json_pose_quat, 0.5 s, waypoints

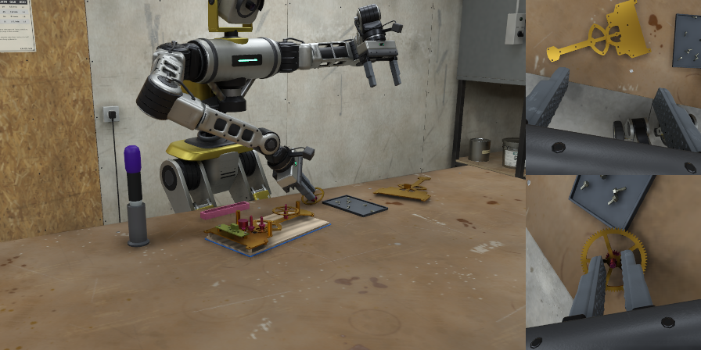R 391 -30 31, 16 65 -74, 57 -67 -47, 17. L 399 287 306, 41 -11 -91, -26 -97 0, 83. Base. Camera 1325 -1093 450, -70 67 -25, 69 72 -1
{"right": {"position": [0.391, -0.030, 0.031], "rotation": [0.314, -0.897, -0.258, -0.177], "gripper": 0.017}, "left": {"position": [0.399, 0.287, 0.306], "rotation": [0.028, 0.968, -0.127, 0.215], "gripper": 0.083}, "base": [0.000, 0.000, 0.000]}

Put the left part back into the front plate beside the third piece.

{"right": {"rotation": [0.318, -0.895, -0.259, -0.172], "gripper": 0.000}, "left": {"position": [0.398, 0.287, 0.307], "rotation": [0.028, 0.968, -0.125, 0.215]}}
